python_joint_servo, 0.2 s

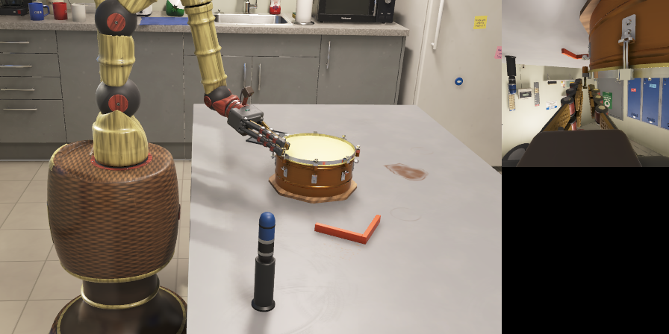R joints -8 2 31 135 -119 68 -13, 489 -167 147, 61 -74 -27, 77 64 -3, 11. Torso joints 60. Base. Camera 264 -1623 694, 9 92 -39, 100 -8 3
arm.servo_j([-0.131, 0.031, 0.546, 2.351, -2.070, 1.194, -0.226])
arm.gripper.move(0.011)
torso.move(0.060)
base.move(0.000, 0.000, 0.000)

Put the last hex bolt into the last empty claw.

arm.servo_j([-0.129, 0.038, 0.553, 2.346, -2.075, 1.198, -0.217])
arm.gripper.move(0.000)
